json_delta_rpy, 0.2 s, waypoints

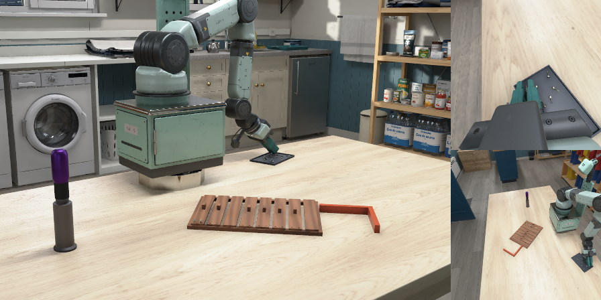R -60 459 784, 5 70 -71, 100 -7 0, 10. Camera 1345 -839 1243, -77 59 -24, 61 79 1

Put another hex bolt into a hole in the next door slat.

{"arm": {"position": {"x": -0.3, "y": -0.1, "z": -3.1}}}
